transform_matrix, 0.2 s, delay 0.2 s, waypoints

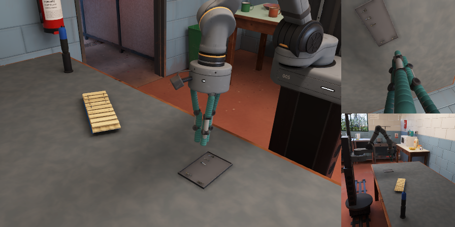R 538 -49 153, 13 5 -99, -38 92 0, 11. Base. Camera 1086 372 612, -62 -61 -49, -71 71 1
matrix: -0.916 -0.380 0.127 0.538 -0.376 0.925 0.053 -0.049 -0.137 0.001 -0.991 0.153; gripper: 0.011
base: 0.000 0.000 0.000

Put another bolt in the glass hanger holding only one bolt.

matrix: -0.913 -0.388 0.129 0.538 -0.384 0.922 0.051 -0.049 -0.139 -0.003 -0.990 0.105
